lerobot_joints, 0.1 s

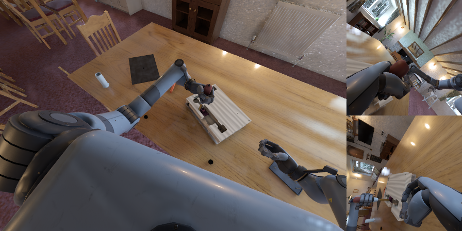R joints -36 53 10 112 131 -52 23, 365 -290 122, 5 100 2, 85 -3 -53, 0, tips 17 38 107, 24 52 109, 6 44 73, -13 41 65. L joints 27 16 -18 80 115 -96 10, 433 -20 207, -91 -42 -1, -42 91 -1, 0, tips 38 -58 105, 24 -37 70, 6 -36 70, -12 -32 65. Torso joints 672. Base. Head 21 62. Camera 109 23 648, 44 17 -88, 36 -93 0
{"right_j1.pos": -36.4, "right_j2.pos": 53.2, "right_j3.pos": 10.0, "right_j4.pos": 112.0, "right_j5.pos": 131.5, "right_j6.pos": -51.5, "right_j7.pos": 23.4, "right_grip.pos": 0, "right_thumb_x.pos": 17.4, "right_thumb_y.pos": 38.3, "right_thumb_z.pos": 107.5, "right_index_x.pos": 24.3, "right_index_y.pos": 51.6, "right_index_z.pos": 108.7, "right_middle_x.pos": 5.6, "right_middle_y.pos": 43.7, "right_middle_z.pos": 73.2, "right_ring_x.pos": -13.2, "right_ring_y.pos": 40.8, "right_ring_z.pos": 65.0, "left_j1.pos": 27.2, "left_j2.pos": 15.8, "left_j3.pos": -17.9, "left_j4.pos": 79.9, "left_j5.pos": 114.5, "left_j6.pos": -95.8, "left_j7.pos": 9.5, "left_grip.pos": 0, "left_thumb_x.pos": 38.1, "left_thumb_y.pos": -58.2, "left_thumb_z.pos": 104.9, "left_index_x.pos": 24.1, "left_index_y.pos": -36.8, "left_index_z.pos": 70.5, "left_middle_x.pos": 5.6, "left_middle_y.pos": -35.7, "left_middle_z.pos": 69.9, "left_ring_x.pos": -12.4, "left_ring_y.pos": -31.8, "left_ring_z.pos": 64.6, "t1.pos": 672.1, "forward.pos": 0.0, "left.pos": 0.0, "turn_left.pos": 0.0, "pan.pos": 21.0, "tilt.pos": 62.2}

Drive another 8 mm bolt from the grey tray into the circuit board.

{"right_j1.pos": -36.5, "right_j2.pos": 53.2, "right_j3.pos": 10.1, "right_j4.pos": 112.1, "right_j5.pos": 131.5, "right_j6.pos": -51.5, "right_j7.pos": 23.4, "right_grip.pos": 3, "right_thumb_x.pos": 17.4, "right_thumb_y.pos": 32.3, "right_thumb_z.pos": 107.5, "right_index_x.pos": 25.3, "right_index_y.pos": 60.6, "right_index_z.pos": 108.6, "right_middle_x.pos": 5.6, "right_middle_y.pos": 43.7, "right_middle_z.pos": 75.2, "right_ring_x.pos": -13.2, "right_ring_y.pos": 39.8, "right_ring_z.pos": 66.5, "left_j1.pos": 27.2, "left_j2.pos": 15.8, "left_j3.pos": -17.6, "left_j4.pos": 80.3, "left_j5.pos": 115.2, "left_j6.pos": -95.8, "left_j7.pos": 10.8, "left_grip.pos": 0, "left_thumb_x.pos": 37.0, "left_thumb_y.pos": -62.3, "left_thumb_z.pos": 103.0, "left_index_x.pos": 24.0, "left_index_y.pos": -44.5, "left_index_z.pos": 56.7, "left_middle_x.pos": 6.6, "left_middle_y.pos": -43.6, "left_middle_z.pos": 58.7, "left_ring_x.pos": -12.4, "left_ring_y.pos": -41.7, "left_ring_z.pos": 54.8, "t1.pos": 672.0, "forward.pos": 0.0, "left.pos": 0.0, "turn_left.pos": 0.0, "pan.pos": 21.0, "tilt.pos": 62.2}
